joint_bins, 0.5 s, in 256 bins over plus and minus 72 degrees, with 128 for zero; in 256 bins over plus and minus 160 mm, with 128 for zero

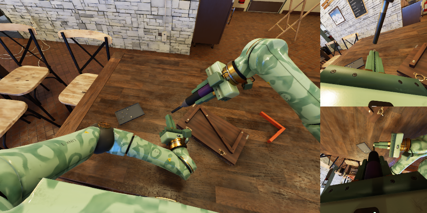R joints 61 33 -50 105 115 -101 -26, 464 -68 1041, 0 57 -82, -90 -36 -25, 33. L joints 50 2 -107 83 30 -151 -39, 452 26 891, 93 35 -8, 25 -79 -55, 2. Torso joints 367. Base. Camera 130 12 1395, 60 10 -79, 16 -99 0

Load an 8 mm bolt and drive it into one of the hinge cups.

128 128 128 128 128 128 128 52 128 128 130 131 128 126 126 0 128 128 128 128
